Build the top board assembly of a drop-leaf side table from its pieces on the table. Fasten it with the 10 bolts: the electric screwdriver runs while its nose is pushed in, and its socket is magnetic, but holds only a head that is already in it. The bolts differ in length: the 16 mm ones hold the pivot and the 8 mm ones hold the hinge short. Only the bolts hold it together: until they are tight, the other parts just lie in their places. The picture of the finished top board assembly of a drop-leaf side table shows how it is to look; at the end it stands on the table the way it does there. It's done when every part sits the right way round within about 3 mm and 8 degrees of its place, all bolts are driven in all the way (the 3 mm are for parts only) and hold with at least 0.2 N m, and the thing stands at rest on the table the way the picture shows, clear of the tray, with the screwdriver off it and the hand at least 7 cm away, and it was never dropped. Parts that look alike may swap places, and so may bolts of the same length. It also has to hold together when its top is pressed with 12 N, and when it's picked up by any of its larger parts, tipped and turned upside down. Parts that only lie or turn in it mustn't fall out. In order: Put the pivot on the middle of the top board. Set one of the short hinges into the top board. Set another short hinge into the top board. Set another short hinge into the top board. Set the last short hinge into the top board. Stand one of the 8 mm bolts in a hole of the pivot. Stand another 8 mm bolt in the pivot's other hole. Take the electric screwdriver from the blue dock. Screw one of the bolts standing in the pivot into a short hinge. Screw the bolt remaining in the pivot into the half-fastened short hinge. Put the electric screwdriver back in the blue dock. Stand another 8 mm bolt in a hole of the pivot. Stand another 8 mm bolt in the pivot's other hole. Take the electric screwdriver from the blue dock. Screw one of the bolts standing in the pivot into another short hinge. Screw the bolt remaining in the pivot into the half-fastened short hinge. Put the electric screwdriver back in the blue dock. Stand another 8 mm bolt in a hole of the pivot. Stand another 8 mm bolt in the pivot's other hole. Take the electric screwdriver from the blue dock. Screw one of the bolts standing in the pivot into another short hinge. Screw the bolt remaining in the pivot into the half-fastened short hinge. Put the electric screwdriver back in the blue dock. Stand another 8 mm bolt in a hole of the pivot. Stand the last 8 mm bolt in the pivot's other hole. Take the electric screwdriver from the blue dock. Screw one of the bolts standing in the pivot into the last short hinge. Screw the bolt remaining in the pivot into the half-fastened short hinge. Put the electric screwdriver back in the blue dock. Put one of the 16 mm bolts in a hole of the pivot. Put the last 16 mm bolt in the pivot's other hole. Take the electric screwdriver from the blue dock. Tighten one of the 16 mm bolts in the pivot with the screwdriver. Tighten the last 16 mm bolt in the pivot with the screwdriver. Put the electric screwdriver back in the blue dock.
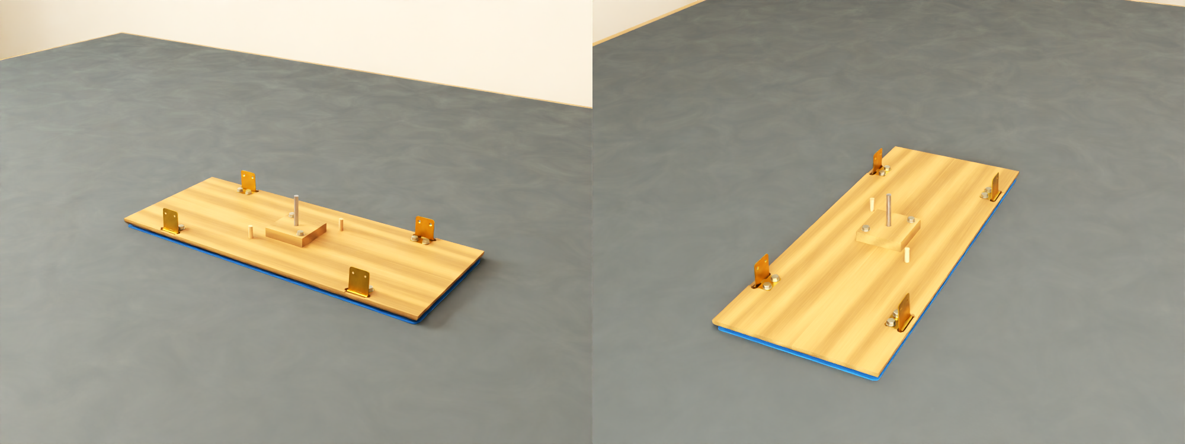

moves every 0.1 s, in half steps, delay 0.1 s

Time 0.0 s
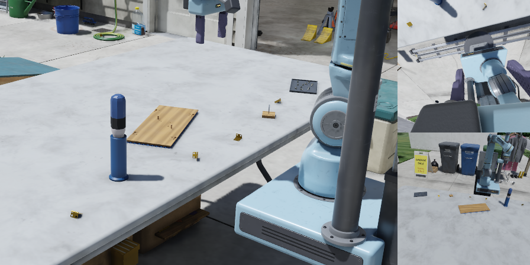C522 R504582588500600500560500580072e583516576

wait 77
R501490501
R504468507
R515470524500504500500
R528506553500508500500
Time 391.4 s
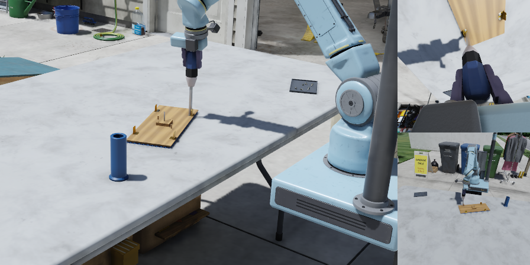C522 R503630706507598516409500542033e558541657

R499510501
hold
hold
hold
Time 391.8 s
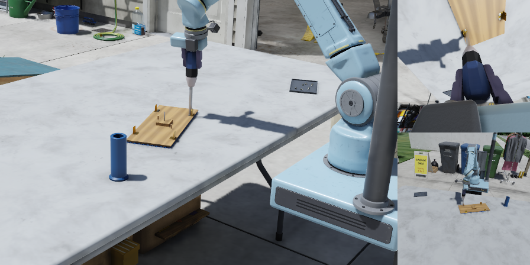C522 R503630706507598516409500542033e558541657

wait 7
R500500500
R500476500
R497450494
R491426479500506500500
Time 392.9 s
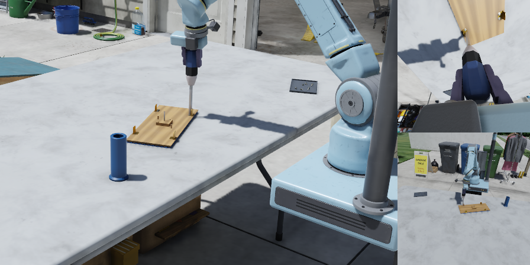C522 R503628706507598516409500542033e559540657

R481424454500510500500
R472444430501512501500
R466466411500514500500
R463480408500516500500
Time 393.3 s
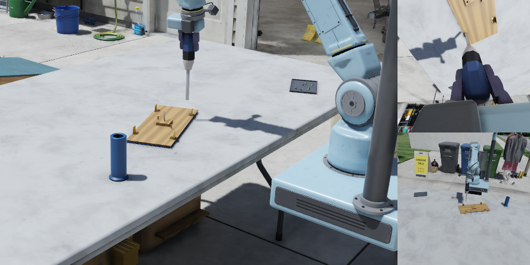C522 R499613694508598516413499548033e560534646

R462484410500516500500
R467482407500516500500
R467480407500518500500
R467480410500520500500
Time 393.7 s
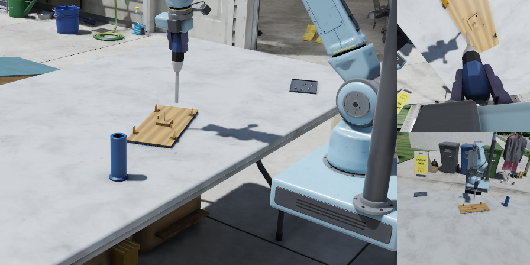C522 R492610677510598514418500558033e558532639

R463484411500520500500
R463484411500520500500
R466482411499520501500
R467482410499520501500
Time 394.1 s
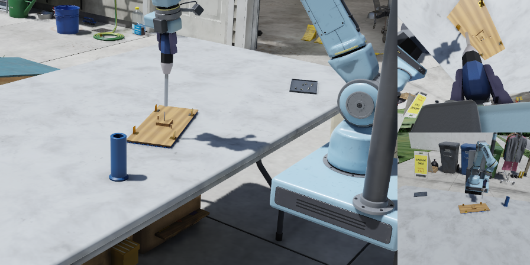C522 R485606657512598513428500569033e554532631

R469482409500520500500
R467484413500520500500
R466486414500520500500
R463486408500520500500
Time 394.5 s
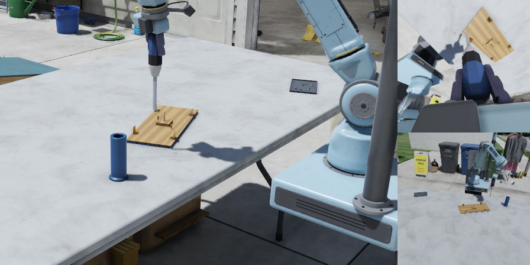C522 R477603635514599510441500581033e548534622

R462486407500518500500
R462486410500518500500
R460484411500518500500
R459480410500516500500
